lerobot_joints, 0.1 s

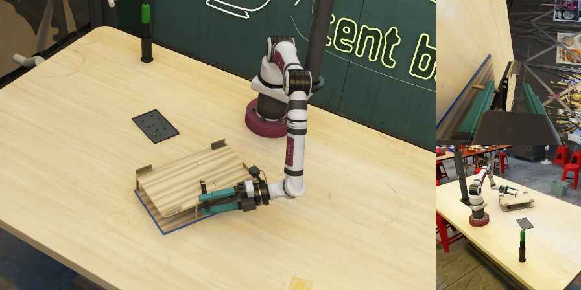R joints -34 69 86 -115 92 37, 510 58 78, 60 -77 -22, 13 -17 98, 44. Camera 1498 624 1301, -66 -36 -66, -52 85 5
{"j1.pos": -33.9, "j2.pos": 68.7, "j3.pos": 85.9, "j4.pos": -115.3, "j5.pos": 91.7, "j6.pos": 36.5, "grip.pos": 55}

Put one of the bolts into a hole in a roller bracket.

{"j1.pos": -35.2, "j2.pos": 68.2, "j3.pos": 86.4, "j4.pos": -114.5, "j5.pos": 92.5, "j6.pos": 36.3, "grip.pos": 55}
